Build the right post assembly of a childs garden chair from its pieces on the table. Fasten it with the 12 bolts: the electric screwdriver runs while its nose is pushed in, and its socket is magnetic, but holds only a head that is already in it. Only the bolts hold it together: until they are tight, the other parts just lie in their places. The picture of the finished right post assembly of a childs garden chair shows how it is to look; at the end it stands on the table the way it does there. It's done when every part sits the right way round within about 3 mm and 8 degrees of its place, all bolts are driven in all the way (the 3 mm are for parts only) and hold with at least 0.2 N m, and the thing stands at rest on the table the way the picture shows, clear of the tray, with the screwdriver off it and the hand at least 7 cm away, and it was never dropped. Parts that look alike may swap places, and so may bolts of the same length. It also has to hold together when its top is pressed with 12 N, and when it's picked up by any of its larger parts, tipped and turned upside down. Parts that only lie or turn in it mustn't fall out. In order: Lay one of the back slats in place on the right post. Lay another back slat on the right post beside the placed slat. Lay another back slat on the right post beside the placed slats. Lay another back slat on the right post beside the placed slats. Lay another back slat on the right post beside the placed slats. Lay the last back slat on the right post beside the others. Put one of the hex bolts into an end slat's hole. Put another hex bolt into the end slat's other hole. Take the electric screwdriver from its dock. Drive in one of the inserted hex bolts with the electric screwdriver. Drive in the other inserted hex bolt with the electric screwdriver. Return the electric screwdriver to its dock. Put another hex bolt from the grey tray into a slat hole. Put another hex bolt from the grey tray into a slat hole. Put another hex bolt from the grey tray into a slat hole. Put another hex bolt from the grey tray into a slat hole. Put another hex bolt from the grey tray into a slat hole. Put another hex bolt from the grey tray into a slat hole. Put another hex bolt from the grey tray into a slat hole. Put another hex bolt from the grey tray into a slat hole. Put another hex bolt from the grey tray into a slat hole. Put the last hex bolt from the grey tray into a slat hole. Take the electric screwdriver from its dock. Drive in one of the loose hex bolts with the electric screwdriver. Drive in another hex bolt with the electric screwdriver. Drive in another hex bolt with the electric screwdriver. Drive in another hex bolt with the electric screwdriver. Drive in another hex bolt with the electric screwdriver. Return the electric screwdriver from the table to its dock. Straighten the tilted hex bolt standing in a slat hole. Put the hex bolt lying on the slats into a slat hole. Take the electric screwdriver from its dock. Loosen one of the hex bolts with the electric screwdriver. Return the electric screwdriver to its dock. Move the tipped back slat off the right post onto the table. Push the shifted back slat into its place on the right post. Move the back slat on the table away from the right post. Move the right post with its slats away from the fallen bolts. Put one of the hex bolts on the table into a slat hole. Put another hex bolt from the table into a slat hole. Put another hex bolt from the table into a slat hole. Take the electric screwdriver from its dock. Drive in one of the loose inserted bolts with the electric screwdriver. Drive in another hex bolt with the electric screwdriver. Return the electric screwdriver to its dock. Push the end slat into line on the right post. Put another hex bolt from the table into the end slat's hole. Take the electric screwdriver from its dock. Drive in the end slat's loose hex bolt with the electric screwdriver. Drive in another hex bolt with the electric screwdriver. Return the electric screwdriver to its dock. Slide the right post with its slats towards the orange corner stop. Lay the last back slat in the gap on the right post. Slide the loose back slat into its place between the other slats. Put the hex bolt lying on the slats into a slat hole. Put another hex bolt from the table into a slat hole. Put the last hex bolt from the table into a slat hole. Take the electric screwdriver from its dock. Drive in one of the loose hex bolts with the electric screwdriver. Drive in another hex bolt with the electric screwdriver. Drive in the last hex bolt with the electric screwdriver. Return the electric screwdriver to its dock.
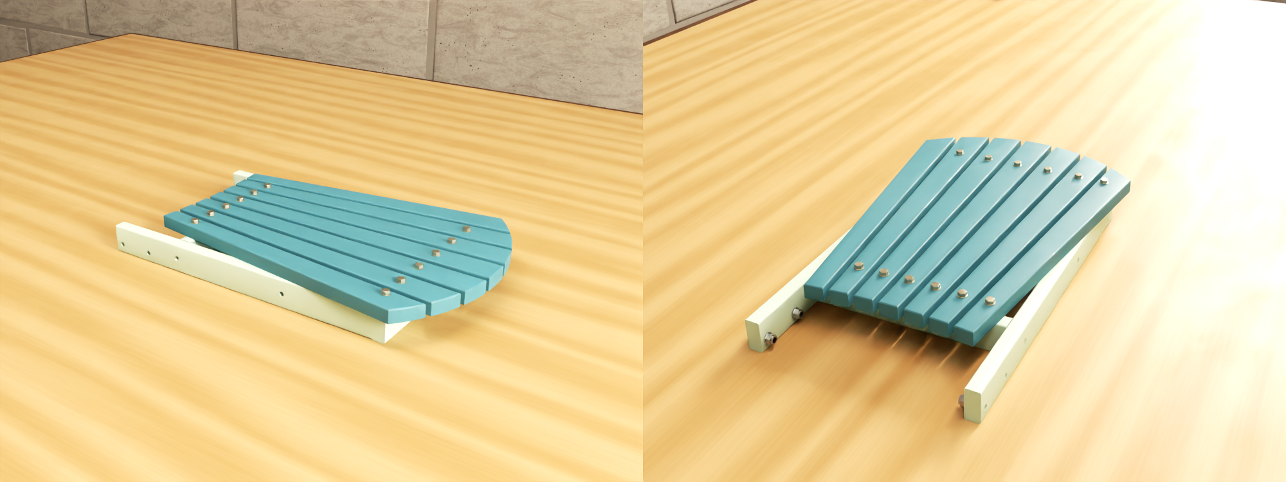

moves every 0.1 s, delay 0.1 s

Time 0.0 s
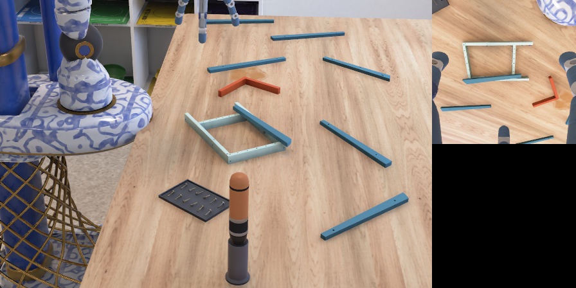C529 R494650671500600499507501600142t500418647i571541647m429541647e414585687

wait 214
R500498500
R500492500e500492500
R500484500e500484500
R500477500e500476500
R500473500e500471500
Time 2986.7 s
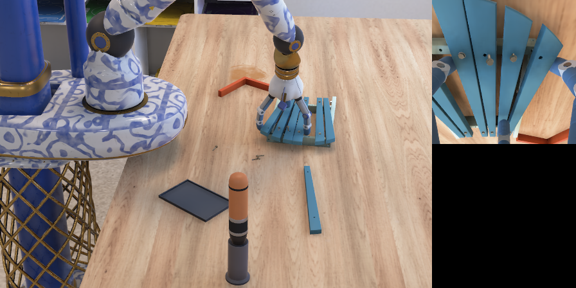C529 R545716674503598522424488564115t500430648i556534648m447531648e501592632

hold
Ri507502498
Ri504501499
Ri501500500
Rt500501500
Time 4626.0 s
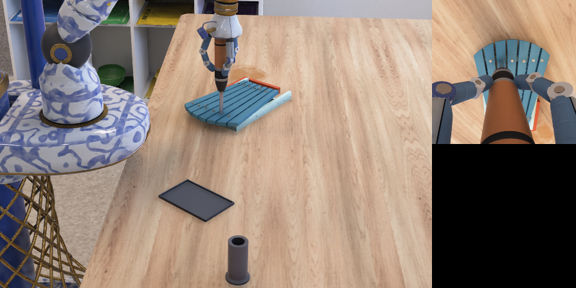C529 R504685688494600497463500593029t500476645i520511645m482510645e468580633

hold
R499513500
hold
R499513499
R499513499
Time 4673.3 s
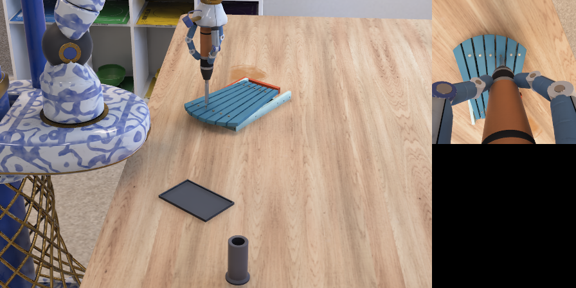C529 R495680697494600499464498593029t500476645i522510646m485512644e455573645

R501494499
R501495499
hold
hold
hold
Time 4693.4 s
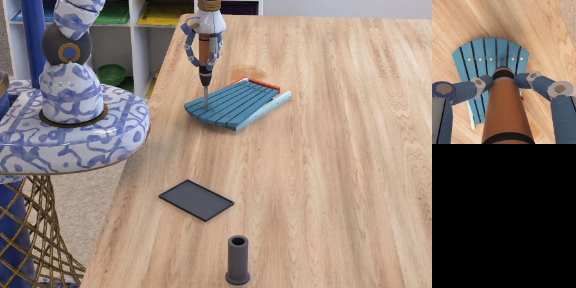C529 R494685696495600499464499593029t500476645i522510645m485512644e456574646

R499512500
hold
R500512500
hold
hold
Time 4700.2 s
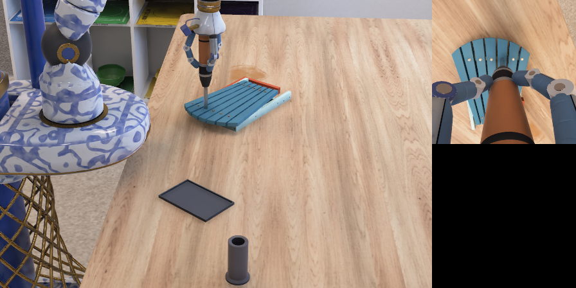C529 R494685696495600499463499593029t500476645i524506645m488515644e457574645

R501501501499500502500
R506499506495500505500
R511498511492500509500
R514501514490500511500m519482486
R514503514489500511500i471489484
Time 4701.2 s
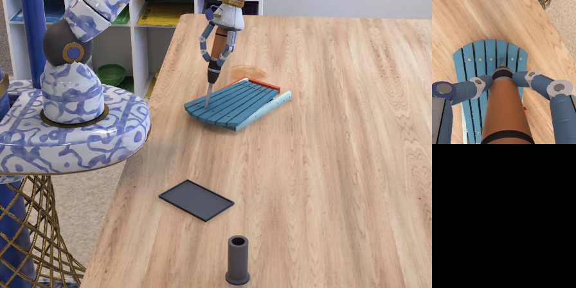C529 R501686704473593474462514591029t500476646i523507645m486514644e475593660

R501490501
R504487503501500499500
R507489507503500498500
R512492513504500496500m521484485
R517495519505500495500
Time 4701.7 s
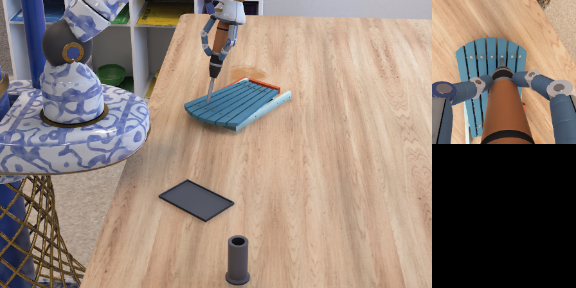C529 R503681707475594477462512592029t500476646i523507645m486514644e474592660

R521497522505500495500
R523497523506500494500i473487484
R523497524506500494500
R522496524506500494500
R521497523506500494500
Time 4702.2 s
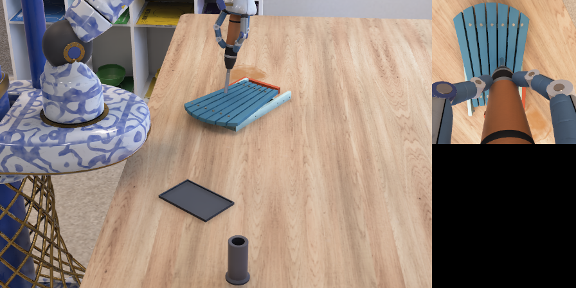C529 R513680718483598486463507593029t500476646i523507645m487515644e476597664

R519498520506500494500
R517498518505500495500
R516498516504500496500
R514498515504500496500
R511499513504500496500
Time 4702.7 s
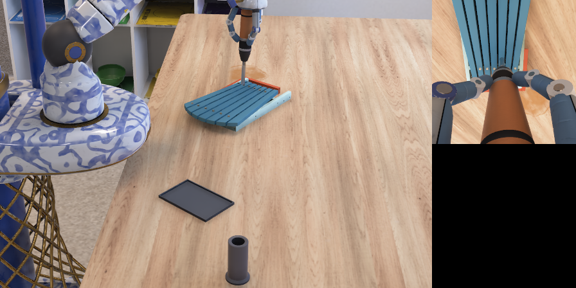C529 R522679729491599495463502593029t500476646i523507645m487515644e478603669

R508501509
R505504505
Rm521484485
hold
hold
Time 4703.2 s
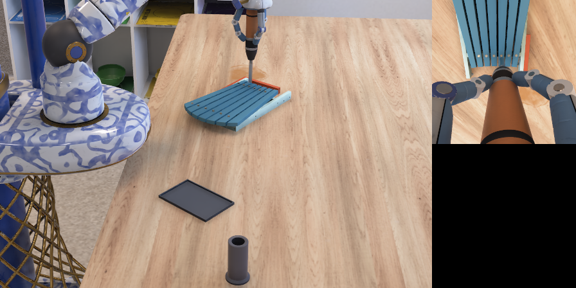C529 R526681734494600498463499593029t500476646i523507645m487515644e479607672

hold
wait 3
Ri473487484
hold
hold
hold
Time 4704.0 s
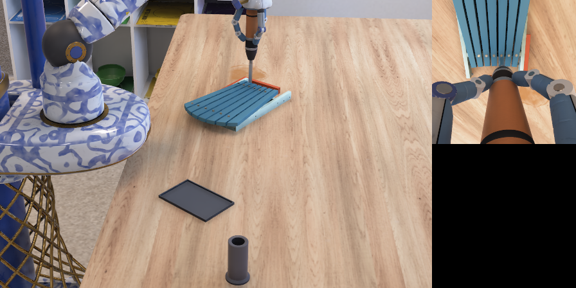C529 R526681734494600498463499593029t500476646i523506645m487515644e479607672

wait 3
Rt499521490
Rt499521490
Rt499521490
Rt499521490
Rt499521490m521484484
Rt499521490
Rt499521490
Rt499521490m521484485
Rt499521490
Rt499521490
Rt499521490
Rt499521490
Rt499521490
Rt499521490
Rt499521490
Rt499521490
Rt499521490
Rt499521490
Rt499521490
Rt499521490
Rt499521490
Rt499521490
Rt499521490
Rt499521490m520483485
Rt499521490
Rt499521490
Rt499521490
Rt499521490
Rt499521490
Rt499521490
Rt499521490
Rt499521490
Rt499521490
Rt499521490
Rt499521490
Rt499521490
Rt499521490
Rt499521490
Rt499521490i472488484
Rt499521490
Rt499521490
Rt499521490
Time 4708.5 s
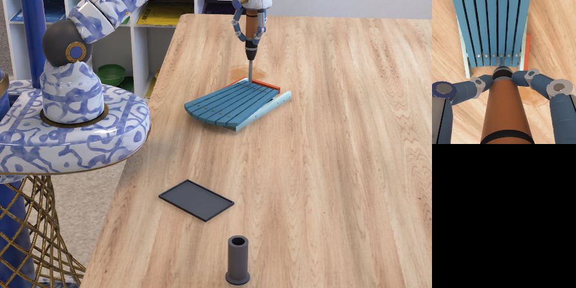C529 R526681734494600498463499593029t500476646i523506645m487515644e479607672

Rt499521490
Rt499521490
Rt499521490
Rt499521490
Rt499521490
Rt499521490
Rt499521490
Rt499521490
Rt499521490
Rt499521490
Rt499521490
Rt499521490
Rt499521490
Rt499521490
Rt499521490
Rt499521490
Rt499521490
Rt499521490
Rt499521490
Rt499521490
Rt499521490
Rt499521490
Rt499521490
Rt499521490
Rt499521490
Rt499521490
Rt499521490
Rt499521490
Rt499521490
Rt499521490
Rt499521490
R500498500t499521490
R500496500t499521490
R500495500t499521490
R500497500t499521490
R499500500500500499500t499521490
R499501500t499521490
R500499500t499521490
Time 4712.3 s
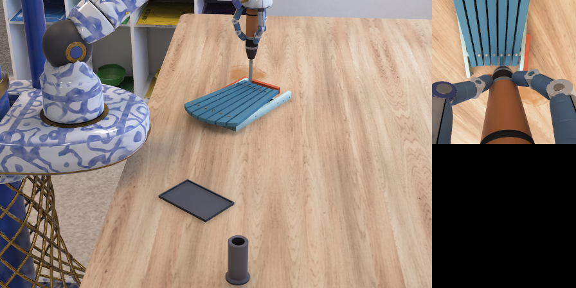C529 R526681734495600498463500593029t500476646i523506645m487515644e478607672

Rt499521490
Rt499521490
Rt499521490
Rt499521490
Rt499521490
Rt499521490
Rt499521490
Rt499521490
Rt499521490
Rt499521490
Rt499521490
Rt499521490m521483484
Rt499521490
Rt499521490
Rt499521490
Rt499521490
Rt499521490
Rt499521490
Rt499521490
Rt499521490
Rt499521490i473487484
Rt499521490
Rt499521490
Rt499521490
Rt499521490
Rt499521490
Rt499521490i473488484
Rt499521490
Rt499521490
Rt499521490
Rt499521490
Rt499521490
Rt499521490
Rt499521490
Rt499521490
Rt499521490
Rt499521490
Rt499521490
Rt499521490
Rt499521490
Rt499521490
Rt499521490
R498500498t499521490
R496502496t499521490
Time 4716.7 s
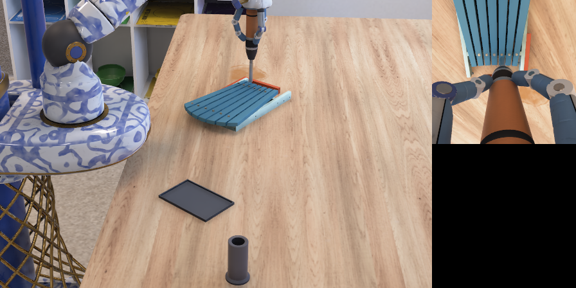C529 R526681734495600498463500593029t500476646i523506645m487515644e478607672

R496503495t499521490
R497502497t499521490
R499501498t499521490
R500501499t499521490
Rt499521490
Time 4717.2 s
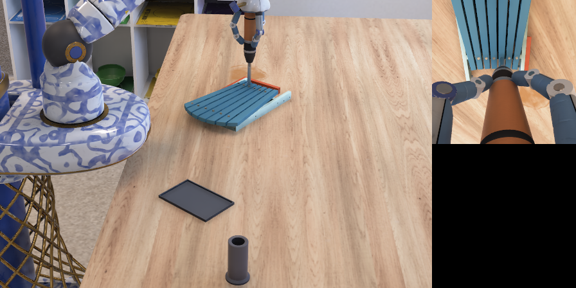C529 R525683733495600498463500593029t500476646i523506645m487515644e478605670

R499500500t499521490
Rt499521490
R500499499t499521490
Rt499521490
Rt499521490
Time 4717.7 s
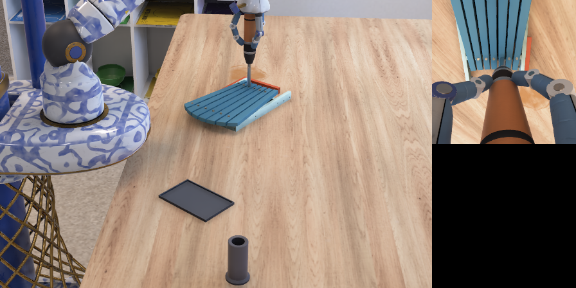C529 R525683732495600498463500593029t500476646i523506645m487515644e478605670

Rt499521490m521482483
R499498500t499521490
Rt499521491i473488485
Rt499521490m521482484
Rt499521490
Rt499521490
Rt499521490
Rt499521490
Rt499521490
Rt499521490
Rt499521490
Rt499521490
Rt499521490
Rt499521490
Rt499521490
Rt499521490
Rt499521490
Rt499521490
Rt499521490
Rt498521490
Rt498521490
Rt498521490
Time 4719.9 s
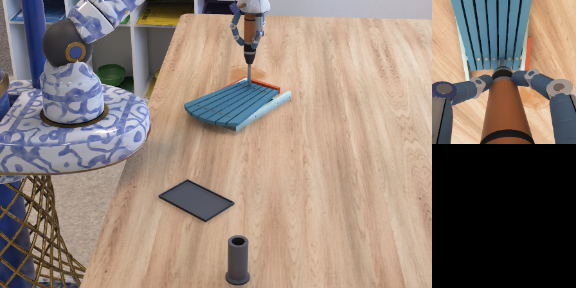C529 R525683732495600498463500593029t500476646i523506645m487515644e478605670

Rt498521490
Rt498521490
Rt498521490
Rt498521490
Rt498521490
Rt498521490
Rt498521490
Rt498521490
Rt498521490m521482483
Rt498521490
Rt498521490
Rt498521490
Rt498521490i474489485
Rt498521490
Rt498521490
Rt498521490
Rt498521490
Rt498521490
Rt498521490
Rt498521490
Rt498521490
R500500500t498521490
R500503500t498521490
R500505500t498521490
R499506499t498521490
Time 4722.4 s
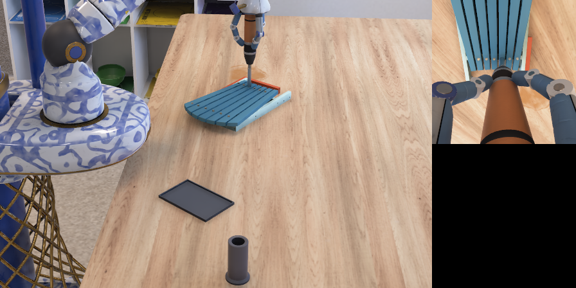C529 R525684732495600498463500593029t500476646i523506645m487515644e478606671

R500508500t498521490
R500508500t498521490
R499508500t499521490i472494486m517479485
R498510500t499521490m515478485
R500511500t499521490i471494486
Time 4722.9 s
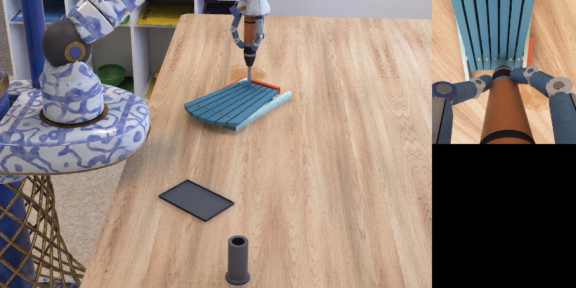C529 R525685732496600498463500593029t500476646i525503645m491516643e478606671

R500511500i469493484m515481487
R500512500
hold
hold
hold
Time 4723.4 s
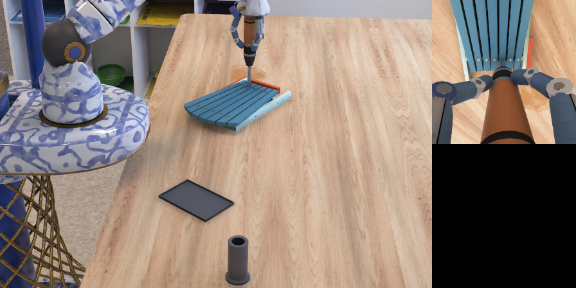C529 R525685732495600498463500593029t500476645i525504645m490516643e479606671

R500513500
hold
hold
hold
hold
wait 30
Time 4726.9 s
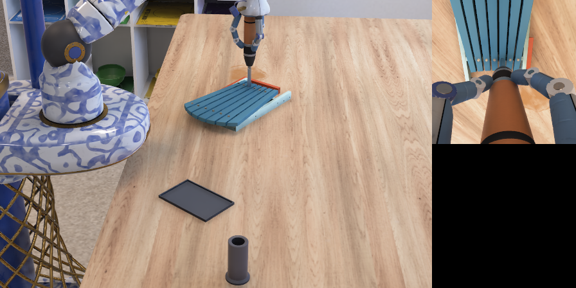C529 R525685732495600498463500593029t500476645i524504645m490516643e479606671

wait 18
R500514501t500519491i474490486m517485488
Rt500509497i487496495m507492496
Rt500499500i499500500m500500501
Ri500501500m499500500
Rt500499500i501501500m498500500
Rt500499500i501502500m498500500
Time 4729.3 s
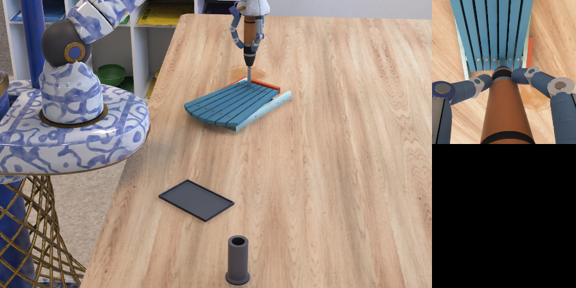C529 R525685732496600498463500593033t500474646i526504645m489518644e479606671

Rt500497500i502502500m497501500
hold
Ri501501500
Ri499504501m493500502
R500514499499500501500i498506501m491498502
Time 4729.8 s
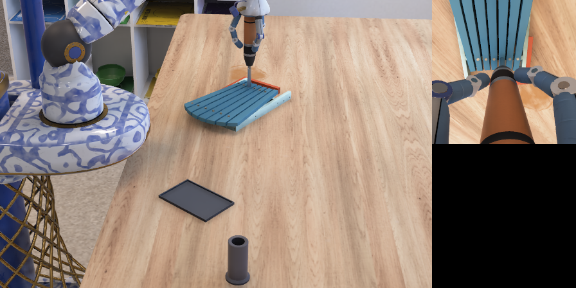C529 R525685733496600499464499593039t500471646i528507645m485518644e479606671

Rt500499501i498507501m491498503
Rm494498502
Ri500503500m496499501
hold
hold
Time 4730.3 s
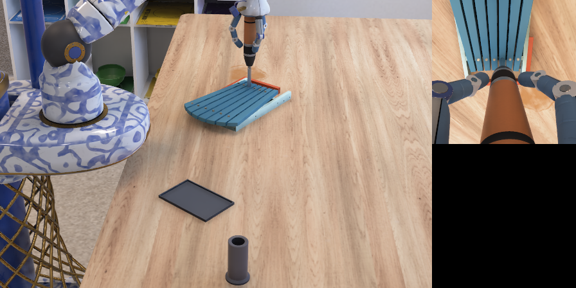C529 R525685732496600498464500593044t500470647i526514646m475516647e479606671

Ri500501500m499500500
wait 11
Rt500505500i497498500m504497500
Ri492495500
Rt500506500i495497500m504497500
Rt500501500i496498500m504497500
Ri501500500m504498500
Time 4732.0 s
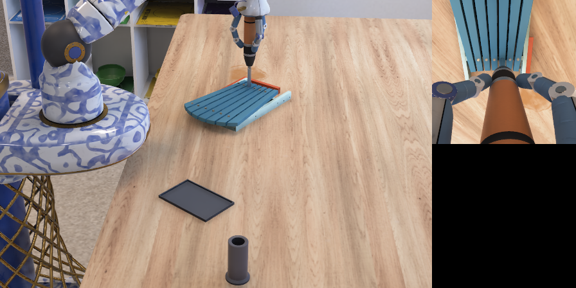C529 R525685732495600498464500593035t500474647i522513647m478512647e479606671

Rt500504499i496498499m503498499
Rt500514495i485491493m513493494
Rt500522490i474485485m522487486
Rt500525487i471483481m525486483
Rm524486484
